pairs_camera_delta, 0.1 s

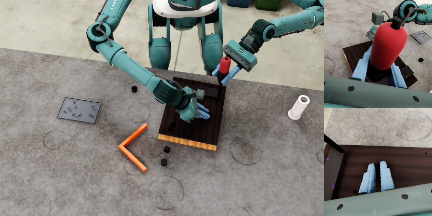R 156 20 1181, 71 34 62, 7 84 -54, 11. L 196 -104 1106, -67 73 9, -65 -64 41, 34. Base. Camera 1830, 0 -54 -84

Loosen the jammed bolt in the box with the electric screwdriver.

R: position x=-2 y=+5 z=+8 rotation rx=+0.0 ry=-1.1 rz=+0.7 | L: position x=+3 y=-1 z=-1 rotation rx=-0.6 ry=-0.6 rz=+0.3 grip=-24 | base forward=+0 left=+0 turn_left=+0.0
